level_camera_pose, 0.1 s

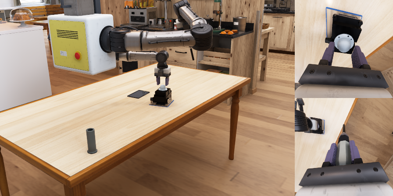R 225 273 1796, 25 91 34, 97 -24 -7, 30. L 83 596 1912, 0 100 0, 93 0 -37, 47. Base. Camera 733, -1 34 94, 100 3 0
R556568699525591534597476493030 L521649728500600500593500463047 B500500500

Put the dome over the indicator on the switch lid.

R556568699525590534597476493000 L521646728500600500593500463047
